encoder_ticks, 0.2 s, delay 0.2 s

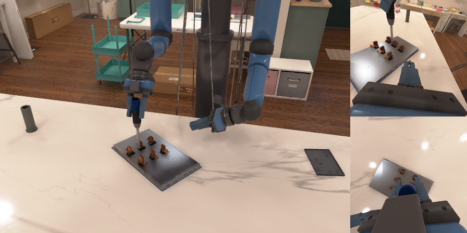R joints -4 -11 116 -2 -74 4, 479 -195 180, 51 0 -86, 0 -100 0, 35. L joints -3 -4 76 67 -81 74, 378 -2 98, -1 -91 -42, -100 2 -2, 3. Torso joints 785. Camera 1369 166 747, -83 -20 -52, -24 97 0
2000,1928,3363,2020,1203,2095,35,2013,2000,2917,2808,1130,2886,3,785

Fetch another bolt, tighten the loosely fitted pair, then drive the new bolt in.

2000,1928,3360,2020,1204,2094,0,2008,2000,2910,2822,1142,2894,6,785
